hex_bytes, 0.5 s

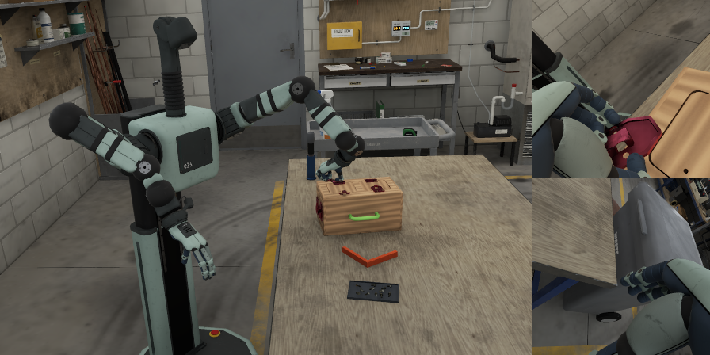R -201 651 1159, 0 100 0, 76 0 -65, 81, tips 13 -10 103, 18 89 104, 3 89 105, -11 90 102. L 200 691 1814, 10 94 32, 95 0 -31, 22, tips 13 -16 91, 14 -63 92, 5 -38 53, -9 -36 47. Base. Camera 892, -2 34 94, 100 5 0

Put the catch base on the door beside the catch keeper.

80080080080080080000080080080080080080080080080080080080077F9D181B9507F243EE8E800800800800800800800800800800800800800800800
